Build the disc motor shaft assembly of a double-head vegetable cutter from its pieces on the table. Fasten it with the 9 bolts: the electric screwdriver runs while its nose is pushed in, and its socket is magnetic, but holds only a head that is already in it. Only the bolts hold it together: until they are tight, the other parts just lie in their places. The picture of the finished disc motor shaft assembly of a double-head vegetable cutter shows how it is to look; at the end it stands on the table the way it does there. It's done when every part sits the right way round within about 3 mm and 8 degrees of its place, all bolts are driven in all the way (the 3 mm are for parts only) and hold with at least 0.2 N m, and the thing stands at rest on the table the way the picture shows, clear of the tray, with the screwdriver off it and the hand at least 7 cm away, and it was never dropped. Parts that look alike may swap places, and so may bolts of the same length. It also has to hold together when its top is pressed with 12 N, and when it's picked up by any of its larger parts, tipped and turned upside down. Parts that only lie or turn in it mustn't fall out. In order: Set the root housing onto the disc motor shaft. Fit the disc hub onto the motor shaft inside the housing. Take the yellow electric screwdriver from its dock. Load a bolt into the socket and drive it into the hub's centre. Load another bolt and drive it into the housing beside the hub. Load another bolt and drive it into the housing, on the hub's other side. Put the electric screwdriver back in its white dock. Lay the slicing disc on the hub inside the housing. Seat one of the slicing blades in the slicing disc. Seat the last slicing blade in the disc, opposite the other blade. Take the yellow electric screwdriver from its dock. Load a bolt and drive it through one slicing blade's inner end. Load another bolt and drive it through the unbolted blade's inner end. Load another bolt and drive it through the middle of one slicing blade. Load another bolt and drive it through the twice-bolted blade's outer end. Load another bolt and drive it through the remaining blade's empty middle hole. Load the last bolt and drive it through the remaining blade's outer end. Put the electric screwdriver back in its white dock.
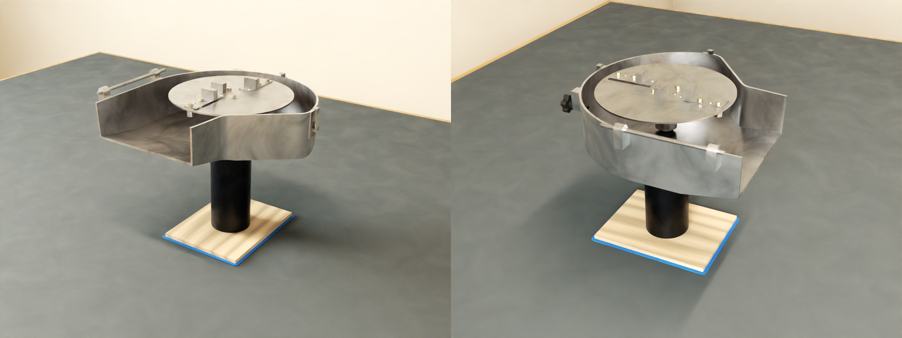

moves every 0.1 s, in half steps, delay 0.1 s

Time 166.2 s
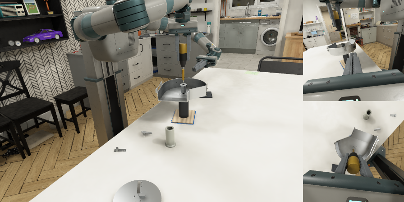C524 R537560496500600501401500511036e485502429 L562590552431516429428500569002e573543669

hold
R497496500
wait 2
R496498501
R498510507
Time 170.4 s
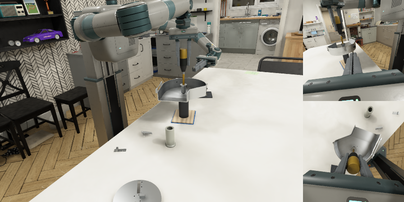C524 R538567498500600501401500511036e487506430 L562590552431516429428500569002e573543669

R494500499
R495500496
R496500495
R499500496
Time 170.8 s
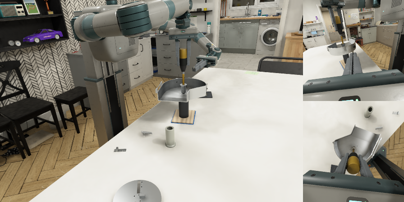C524 R538567498500600501401500511036e487506430 L562590552431516429428500569002e573543669

R500500500
hold
R497500502
R494500502
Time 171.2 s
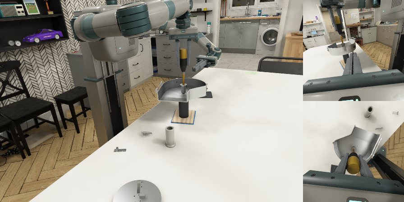C524 R538567498500600501401500511036e487506430 L562590552431516429428500569002e573543669

R494500499
hold
R496502498
R497504500
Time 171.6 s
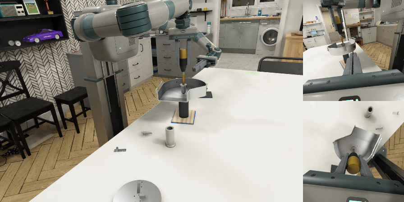C524 R538567498501600501401500511036e487506430 L562590552431516429428500569002e573543669

hold
R497504500
hold
hold
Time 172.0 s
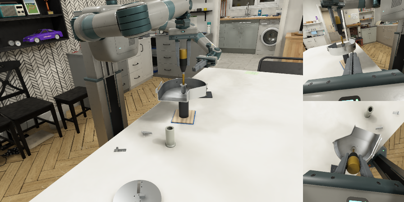C524 R538567498500600501401500511036e487507430 L562590552431516429428500569002e573543669

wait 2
R497500500
R496496498
R496494498
R495494496
R496496498
R499496498
